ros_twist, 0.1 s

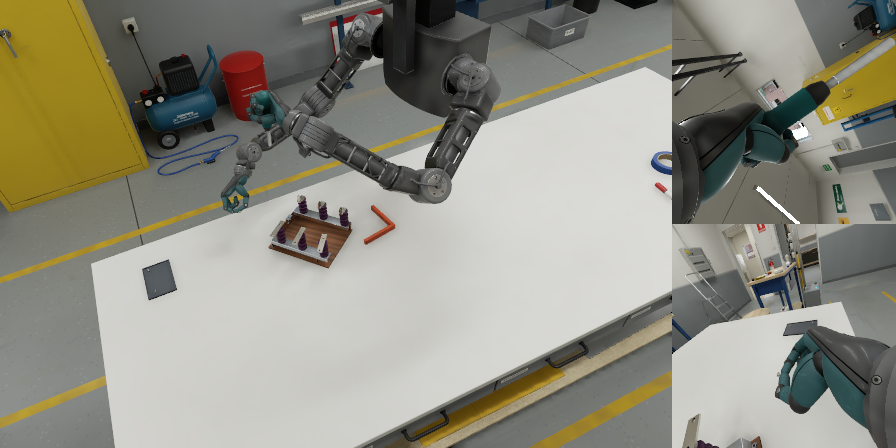R 692 -179 133, 17 74 -65, 97 -26 -3, 0, tips 18 39 106, 19 51 108, 6 44 66, -10 41 59. L 646 -37 599, 84 -54 6, 54 79 -30, 0, tips 36 -63 103, 20 -36 70, 5 -35 69, -9 -32 63. Base. Camera 1086 1089 1340, -37 -60 -71, -80 59 -8

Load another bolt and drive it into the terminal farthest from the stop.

right_twist: {linear: {x: -0.006, y: -0.004, z: 0.007}, angular: {x: 0.23, y: -0.08, z: 0.26}}
right_gripper: {position: 0.000}
right_thumb: {thumb_x: 0.000, thumb_y: 0.000, thumb_z: 0.000}
right_index: {index_x: 0.000, index_y: 0.000, index_z: 0.000}
right_middle: {middle_x: 0.000, middle_y: 0.000, middle_z: 0.000}
right_ring: {ring_x: 0.000, ring_y: 0.000, ring_z: 0.000}
left_twist: {linear: {x: 0.073, y: 0.042, z: -0.147}, angular: {x: -0.56, y: 0.22, z: 0.34}}
left_gripper: {position: 0.000}
left_thumb: {thumb_x: 0.000, thumb_y: 0.000, thumb_z: 0.000}
left_index: {index_x: 0.000, index_y: 0.000, index_z: 0.000}
left_middle: {middle_x: 0.000, middle_y: 0.000, middle_z: 0.000}
left_ring: {ring_x: 0.000, ring_y: 0.000, ring_z: 0.000}
cmd_vel: {linear: {x: 0.000, y: 0.000}, angular: {z: 0.00}}
